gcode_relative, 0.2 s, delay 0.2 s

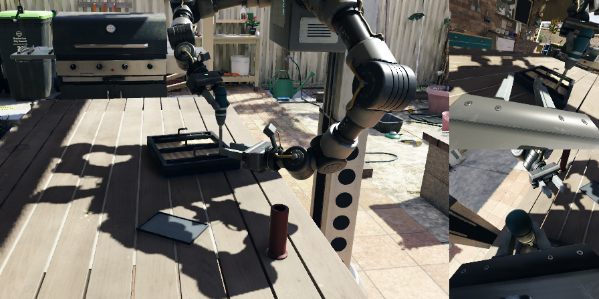R 325 128 210, -53 56 -64, 73 68 -1, 36. L 312 323 131, 81 -58 -2, -58 -81 1, 40. Base. Camera 407 1458 543, -7 -94 -34, -100 7 2

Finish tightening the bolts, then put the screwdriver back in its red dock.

T1 G91 G1 X0.4 Y-0.3 Z0.3 A0.0 B0.0 C0.0 S26.5
